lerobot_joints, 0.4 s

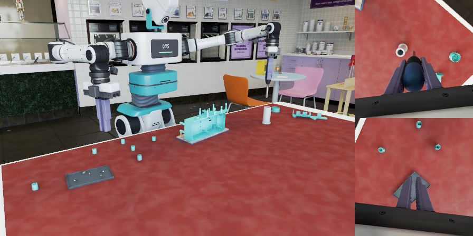R joints 99 85 -98 89 -89 91 -101, 395 -546 154, 0 1 -100, 96 26 0, 10. L joints 104 45 -95 60 -84 99 -133, 569 389 253, 0 0 -100, -52 85 0, 35. Torso joints 343. Base. Camera 1193 -997 462, -66 69 -30, 72 69 -1
{"right_j1.pos": 98.7, "right_j2.pos": 85.4, "right_j3.pos": -98.4, "right_j4.pos": 89.1, "right_j5.pos": -88.6, "right_j6.pos": 90.6, "right_j7.pos": -101.4, "right_grip.pos": 8, "left_j1.pos": 104.1, "left_j2.pos": 45.0, "left_j3.pos": -95.3, "left_j4.pos": 60.1, "left_j5.pos": -84.1, "left_j6.pos": 99.0, "left_j7.pos": -133.5, "left_grip.pos": 27, "t1.pos": 342.5, "forward.pos": 0.0, "left.pos": 0.0, "turn_left.pos": 0.0}

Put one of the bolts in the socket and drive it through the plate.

{"right_j1.pos": 91.8, "right_j2.pos": 77.1, "right_j3.pos": -100.7, "right_j4.pos": 62.5, "right_j5.pos": -85.2, "right_j6.pos": 82.1, "right_j7.pos": -122.0, "right_grip.pos": 8, "left_j1.pos": 103.7, "left_j2.pos": 45.1, "left_j3.pos": -95.3, "left_j4.pos": 60.4, "left_j5.pos": -84.1, "left_j6.pos": 98.6, "left_j7.pos": -133.4, "left_grip.pos": 19, "t1.pos": 347.6, "forward.pos": 0.0, "left.pos": 0.0, "turn_left.pos": 0.0}
